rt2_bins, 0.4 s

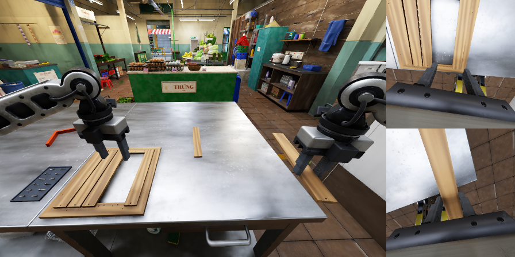R 413 -234 931, 1 0 -100, 7 -100 0, 38. L 366 302 931, 0 -1 -100, 8 -100 1, 60. Base. Head 11 33. Camera 128 17 1210, 83 16 -54, 19 -98 0

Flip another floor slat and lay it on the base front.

0 135 141 128 128 129 136 255 118 139 128 128 128 136 115 128 128 174 128 128
